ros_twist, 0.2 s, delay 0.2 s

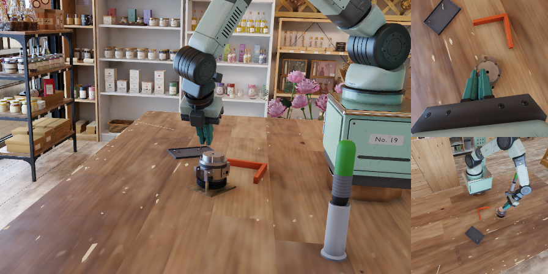R 425 87 138, -9 -49 -87, -98 19 -1, 6. Camera 312 1167 430, 10 -96 -26, -99 -11 3

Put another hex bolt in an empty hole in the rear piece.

twist: {linear: {x: -0.010, y: 0.032, z: -0.060}, angular: {x: -0.13, y: 0.01, z: 0.05}}
gripper: {position: 0.005}
